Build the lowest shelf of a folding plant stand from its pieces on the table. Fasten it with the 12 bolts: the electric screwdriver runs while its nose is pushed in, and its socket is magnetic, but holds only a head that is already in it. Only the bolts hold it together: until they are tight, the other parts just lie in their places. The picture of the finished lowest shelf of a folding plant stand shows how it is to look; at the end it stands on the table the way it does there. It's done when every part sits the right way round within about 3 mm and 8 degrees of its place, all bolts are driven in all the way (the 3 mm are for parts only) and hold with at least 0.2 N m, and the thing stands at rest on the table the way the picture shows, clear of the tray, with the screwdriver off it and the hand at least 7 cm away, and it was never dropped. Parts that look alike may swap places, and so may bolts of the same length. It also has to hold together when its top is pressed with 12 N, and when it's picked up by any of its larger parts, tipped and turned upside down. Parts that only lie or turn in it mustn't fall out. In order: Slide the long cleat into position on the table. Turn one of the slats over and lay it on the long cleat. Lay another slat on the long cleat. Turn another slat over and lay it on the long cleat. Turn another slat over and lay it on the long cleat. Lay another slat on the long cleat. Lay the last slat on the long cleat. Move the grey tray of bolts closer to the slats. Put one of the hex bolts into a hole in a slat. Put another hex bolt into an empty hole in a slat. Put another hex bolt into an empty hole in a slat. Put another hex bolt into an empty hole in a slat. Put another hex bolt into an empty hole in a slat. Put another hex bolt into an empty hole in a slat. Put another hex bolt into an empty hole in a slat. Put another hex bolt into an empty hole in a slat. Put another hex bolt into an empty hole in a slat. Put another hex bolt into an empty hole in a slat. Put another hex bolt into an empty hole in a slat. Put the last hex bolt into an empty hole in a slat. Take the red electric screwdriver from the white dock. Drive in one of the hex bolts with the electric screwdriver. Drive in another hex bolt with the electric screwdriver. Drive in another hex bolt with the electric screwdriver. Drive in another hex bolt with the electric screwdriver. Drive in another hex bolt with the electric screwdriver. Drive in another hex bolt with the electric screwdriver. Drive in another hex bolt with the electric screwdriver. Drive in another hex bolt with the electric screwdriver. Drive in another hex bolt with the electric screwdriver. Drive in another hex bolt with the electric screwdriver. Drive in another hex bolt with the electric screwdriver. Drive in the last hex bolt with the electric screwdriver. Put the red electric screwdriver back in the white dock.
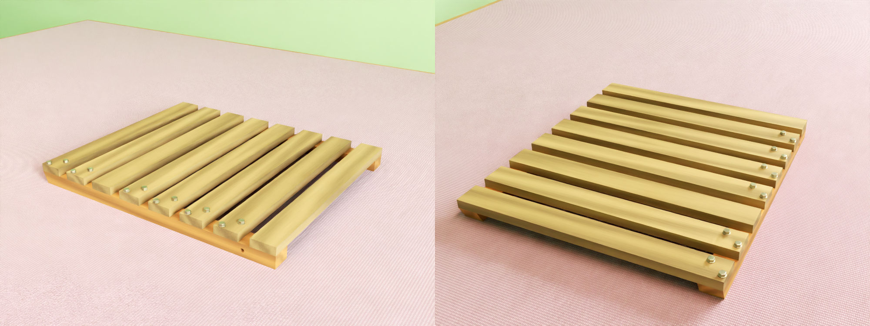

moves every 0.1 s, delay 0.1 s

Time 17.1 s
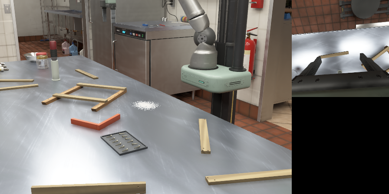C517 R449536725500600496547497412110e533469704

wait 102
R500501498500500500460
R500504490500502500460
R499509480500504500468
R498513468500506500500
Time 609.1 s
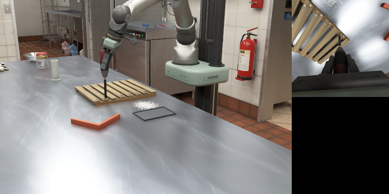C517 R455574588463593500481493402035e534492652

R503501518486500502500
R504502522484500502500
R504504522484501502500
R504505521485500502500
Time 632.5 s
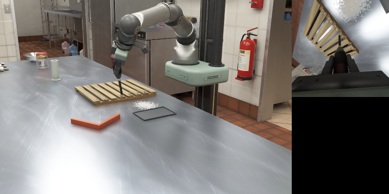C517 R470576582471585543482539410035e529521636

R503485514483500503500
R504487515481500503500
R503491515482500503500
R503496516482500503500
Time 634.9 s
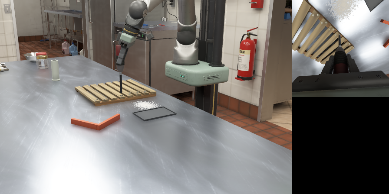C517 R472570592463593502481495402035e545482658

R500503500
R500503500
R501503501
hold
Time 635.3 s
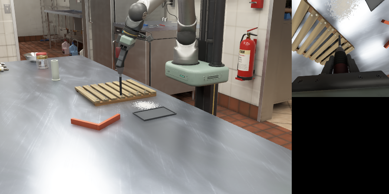C517 R471572592463593502481495402035e545483658

R500503500e503502497
R500504500
hold
R501504501
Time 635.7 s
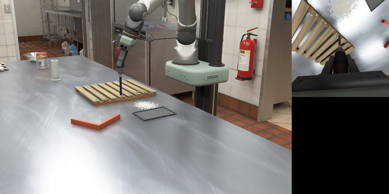C517 R472572592463593502481495402035e546483657

hold
R501504500
R500504500
R500505500
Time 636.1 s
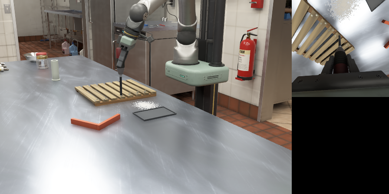C517 R472572592463593502481495402035e546483657

R500505500
R500504500
R500504500
hold
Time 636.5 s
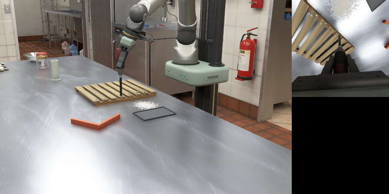C517 R472573592463593502481495402035e546483657

hold
hold
hold
hold
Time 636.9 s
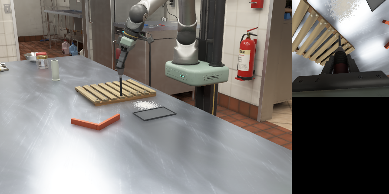C517 R472573592463593502481495402035e546483657

hold
hold
hold
hold
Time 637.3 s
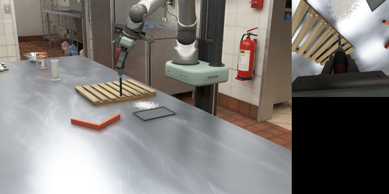C517 R472573592463593502481495402035e546483657

R500504500
R500505500
R500505500
hold
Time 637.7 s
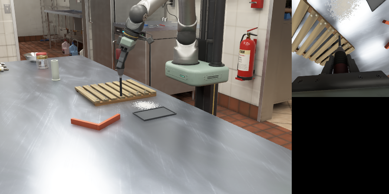C517 R472573592463593502481495402035e546484657

hold
hold
R500505500
hold
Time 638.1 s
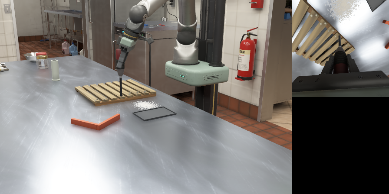C517 R472574592463593502481495402035e546484657

hold
hold
hold
hold
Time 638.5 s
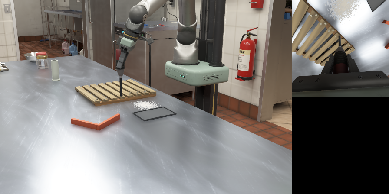C517 R472574592463593502481495402035e546484657

R500505500
hold
hold
hold
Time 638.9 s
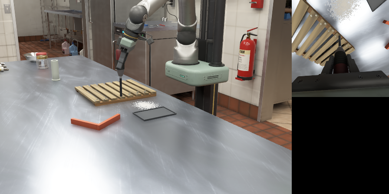C517 R472574592463593502481495402035e546484656

hold
hold
R501505500
hold
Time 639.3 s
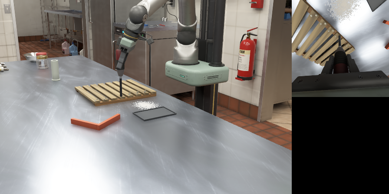C517 R472574592463593502481495402035e546484656

hold
R500504499
hold
R500505500
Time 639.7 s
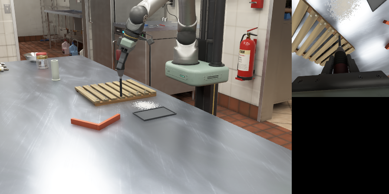C517 R472574592463593502481495402035e546484656

R500505500
hold
hold
hold
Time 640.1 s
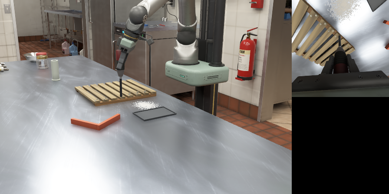C517 R472574592463593502481495402035e546484656

hold
hold
hold
R500505500
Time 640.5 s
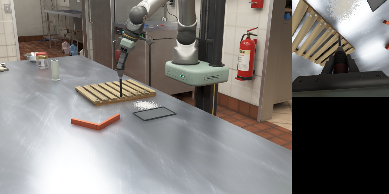C517 R472574592463593502481495402035e546484656

hold
R500505500
hold
R500506500
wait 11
R500505500
R500502500
R500499501498500500500
R501498505495500501500
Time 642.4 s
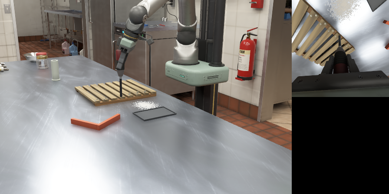C517 R472574592463593502481495402035e546484656

R501499510491500501500
R502500517486500502500
R503502521483500503500
R504503522483501503500
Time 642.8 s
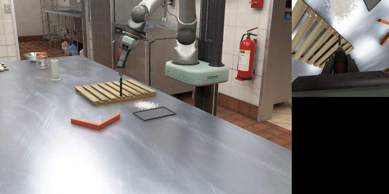C517 R472573598460591486482477404035e547477664

R504505520484501502500
R504506520486500502500
R503503517489500502500
R502499512494500501500
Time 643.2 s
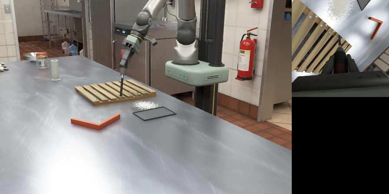C517 R474575607456582463483452414035e547468679

R500494503499500500500
R499488496503500499500
R502484492508500498500
R507484492514500498500
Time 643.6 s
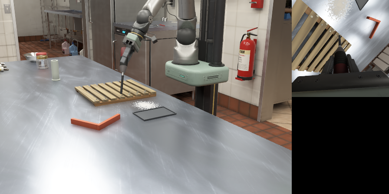C517 R474572607457583464483453413035e547466682

R510487492518500498500
R511490492519500497500
R511495492518500497500
R510499492518500497500
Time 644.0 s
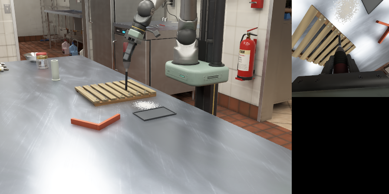C517 R479567604461591487481478404035e552470675

R508501493514500498500
R504501497507500499500
R501499500
hold
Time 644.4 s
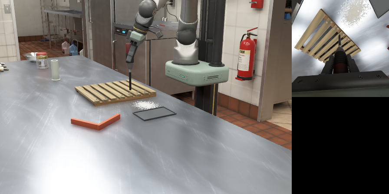C517 R482569602463593502481495402035e553475666

hold
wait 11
R500502499
R499504498
R499505499
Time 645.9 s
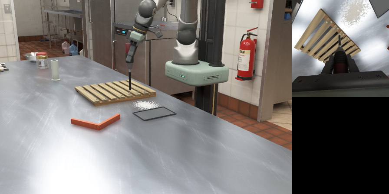C517 R481569602463593502481495402035e553475666

R500505500
R501504500
R500503500
R500502500
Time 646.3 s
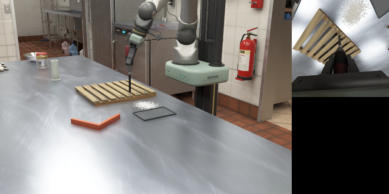C517 R481571601463593502481495402035e553476665

R501503500
R501504500
hold
R500503500
